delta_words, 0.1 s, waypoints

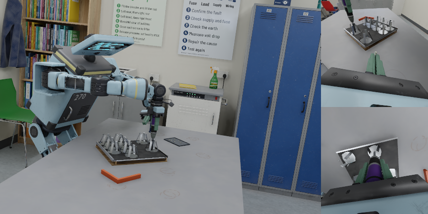R 19 488 1861, 1 100 0, 44 0 -90, 33. L -43 548 2178, -23 39 -89, -91 23 34, 2. Base. Camera 649, 2 20 98, 99 -11 0

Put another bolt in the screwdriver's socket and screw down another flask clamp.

R right 1 down 4 tipaway 0 close 33 L left 34 up 9 away 8 tipnear 9 ccw 2 tipleft 9 close 2
